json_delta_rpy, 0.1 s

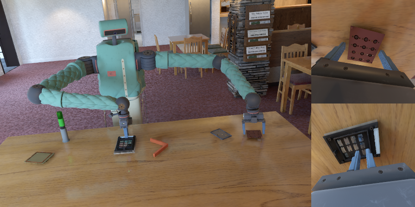R 636 63 61, 0 0 -100, -100 6 0, 18. L 690 846 23, 11 5 -99, 29 95 8, 100. Base. Camera 2022 223 828, -92 2 -38, 6 100 -8

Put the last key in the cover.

{"left": {"position": {"x": 0.0, "y": 0.0, "z": -0.6}, "grip": 0.86}}
